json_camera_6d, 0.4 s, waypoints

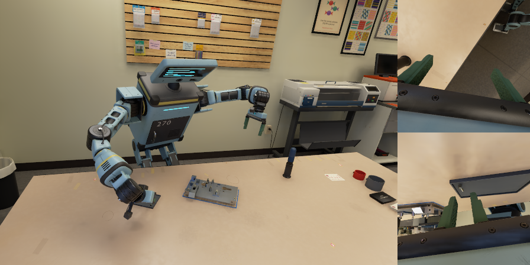R -222 303 1045, 19 41 89, -97 -5 23, 25. L 329 -13 1416, -21 94 28, -59 -34 73, 110. Base. Camera 731, 7 -92 -38
{"right": {"position": [-0.222, 0.303, 1.045], "rotation": [-0.138, 0.911, -0.389, -0.973, -0.050, 0.227], "gripper": 0.025}, "left": {"position": [0.329, -0.013, 1.416], "rotation": [-0.784, 0.010, -0.621, -0.586, -0.345, 0.733], "gripper": 0.110}, "base": [0.000, 0.000, 0.000]}

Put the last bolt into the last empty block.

{"right": {"position": [-0.218, 0.310, 1.048], "rotation": [-0.144, 0.910, -0.389, -0.971, -0.053, 0.234], "gripper": 0.013}, "left": {"position": [0.329, -0.013, 1.416], "rotation": [-0.784, 0.010, -0.621, -0.586, -0.345, 0.733], "gripper": 0.110}, "base": [0.000, 0.000, 0.000]}
